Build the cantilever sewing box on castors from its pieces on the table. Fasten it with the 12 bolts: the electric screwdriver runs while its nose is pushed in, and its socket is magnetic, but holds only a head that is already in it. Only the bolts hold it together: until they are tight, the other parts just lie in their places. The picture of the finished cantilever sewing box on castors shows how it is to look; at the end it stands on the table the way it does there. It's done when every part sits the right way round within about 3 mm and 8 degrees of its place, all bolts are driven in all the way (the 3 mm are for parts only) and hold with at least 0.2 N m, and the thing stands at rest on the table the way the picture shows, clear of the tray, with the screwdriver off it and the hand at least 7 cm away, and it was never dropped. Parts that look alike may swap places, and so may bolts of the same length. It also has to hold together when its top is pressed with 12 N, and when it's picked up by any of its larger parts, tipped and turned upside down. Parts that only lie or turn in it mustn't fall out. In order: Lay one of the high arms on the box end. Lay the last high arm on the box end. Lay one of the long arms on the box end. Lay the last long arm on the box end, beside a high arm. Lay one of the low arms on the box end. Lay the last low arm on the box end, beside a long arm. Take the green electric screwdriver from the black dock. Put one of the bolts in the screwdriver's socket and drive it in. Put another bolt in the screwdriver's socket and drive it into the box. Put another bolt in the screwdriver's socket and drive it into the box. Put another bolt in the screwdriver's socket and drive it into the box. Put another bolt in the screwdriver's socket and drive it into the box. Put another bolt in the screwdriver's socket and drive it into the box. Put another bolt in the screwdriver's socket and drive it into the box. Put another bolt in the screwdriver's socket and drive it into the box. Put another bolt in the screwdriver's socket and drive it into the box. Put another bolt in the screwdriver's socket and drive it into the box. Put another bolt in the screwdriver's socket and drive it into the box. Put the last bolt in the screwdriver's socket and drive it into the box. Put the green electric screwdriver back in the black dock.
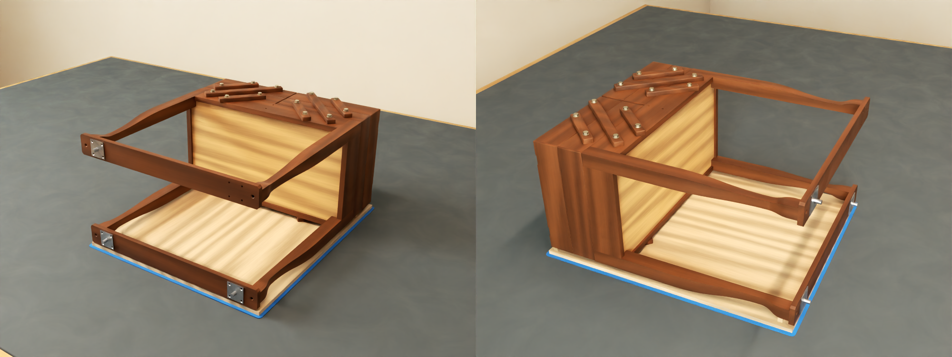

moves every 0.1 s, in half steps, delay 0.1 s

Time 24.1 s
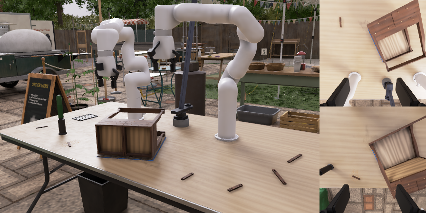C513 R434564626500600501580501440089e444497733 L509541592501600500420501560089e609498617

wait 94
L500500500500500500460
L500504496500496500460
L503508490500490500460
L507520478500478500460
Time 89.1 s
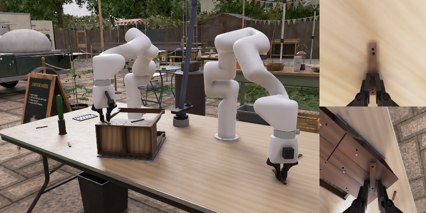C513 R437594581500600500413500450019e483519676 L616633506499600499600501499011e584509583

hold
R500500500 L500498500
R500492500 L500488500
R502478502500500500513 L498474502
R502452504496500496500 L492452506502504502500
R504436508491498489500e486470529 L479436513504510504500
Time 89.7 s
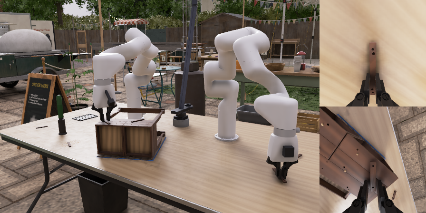C513 R437593581500600500413500450019e483518677 L616631506499600499600501499011e584508584

R507438518479492475500 L456436526507518510500
R520450531470486462500 L431446542513528517500
R520456541461486454500e436426598 L415454551515534523500
R527460546453484447500 L411452555512536527500
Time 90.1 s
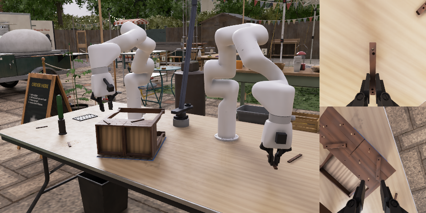C513 R439580585517598487417507445032e477508687 L608618511492600504599508487011e586502595

R525462550449484447500 L411454557510538529500
R525464550449484447500 L409458557510538529500
R531468550449486449500 L409458557508536529500
R531462550447488451500 L411458557508536531500
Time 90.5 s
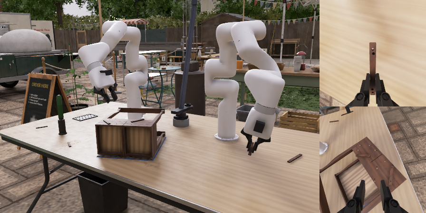C513 R445572595553575460428514432032e449497714 L589609522477596515589528463011e589498605

R527454550443490451500 L410454559506536532500
R521456547445492453500 L411454557504536534500
R522462543448494457500 L411454557502534534500
R522464535454498461500 L409456557502534536500
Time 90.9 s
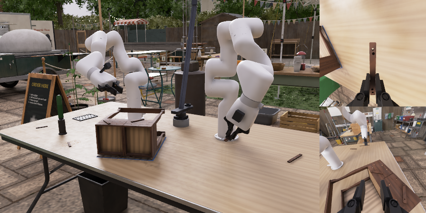C513 R451565605576534444438508422032e419508737 L571600534462589527569546444011e591496613

R531472514466498470500 L409456557500532536500
R540482494479498481500 L411456555500530536500
R537490486488500491500 L411454557498530538500
R523498485 L413454555498528540500
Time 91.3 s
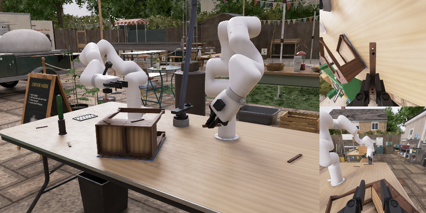C513 R458559608581502441441501419032e404522742 L553590546449578537541559431011e593496619

R513500491 L413454555496526540500
L411458557494526540500
R498500498 L411456557492524542500
L409456557494522542500
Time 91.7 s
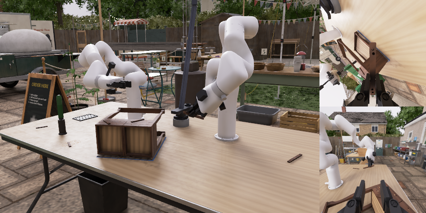C513 R461559606580500440440500420032e402524740 L535581558438564546509564423011e594496624

L409454557492522542500
R500500500 L409454555491520544500
L411456555489518543500
L415456553489514543500
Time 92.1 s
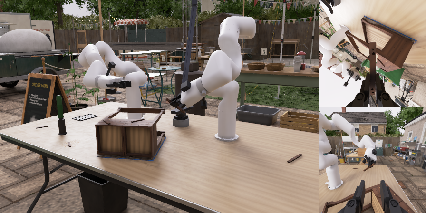C513 R461559606580500440440500420032e402523740 L516572570430547553478557421011e595496626

L413454555487512543500
L413456553487512543500
L413456555487510543500
L413458555487508545500
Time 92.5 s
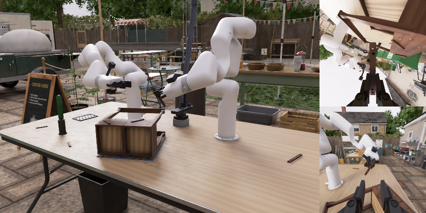C513 R461559606580500440440500420032e402523740 L499562581424530558455539420010e595496627

L413458557487506545500
L413458555487504545500
L425462548488502539500
L436468540490502533500
